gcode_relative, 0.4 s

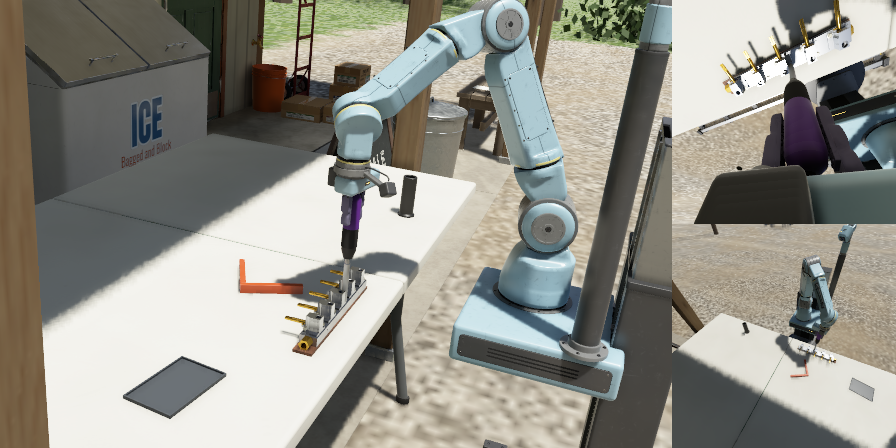R 410 239 214, 0 -1 -100, -19 -98 0, 32. Base. Camera -20 1524 720, 31 -88 -36, -93 -36 9

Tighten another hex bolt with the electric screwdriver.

G91 G1 X-0.7 Y-3.9 Z19.3 A0.0 B0.0 C0.0 S0.0
